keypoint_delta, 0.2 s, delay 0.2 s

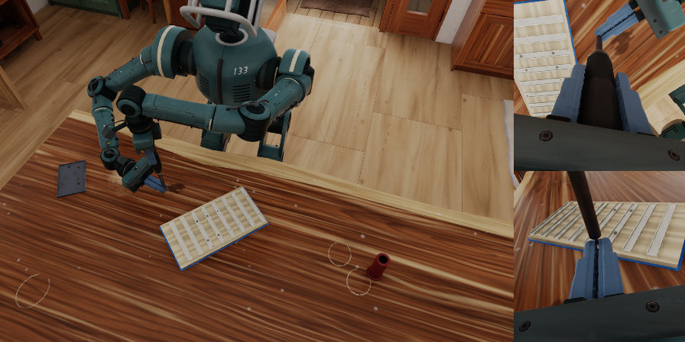R -316 988 683, 87 17 -47, -47 -1 -88, 2. L -311 816 679, 0 100 -1, -20 1 98, 28. Base. Camera 1072, -1 80 61, 100 1 0

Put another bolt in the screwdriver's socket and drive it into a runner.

R501500500502500504496500494 L527491495505501472494501528 B500500500
